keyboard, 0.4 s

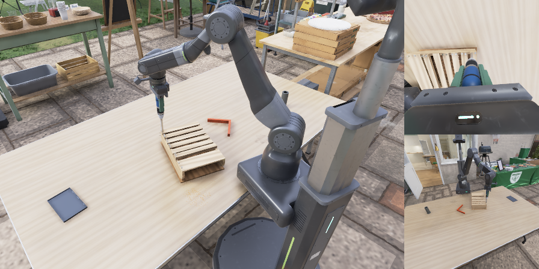R -192 656 1065, -2 100 -1, -44 0 90, 32. Base. Camera 1645, 0 61 79, 100 0 0

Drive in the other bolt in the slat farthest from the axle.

> r5 w1 x32
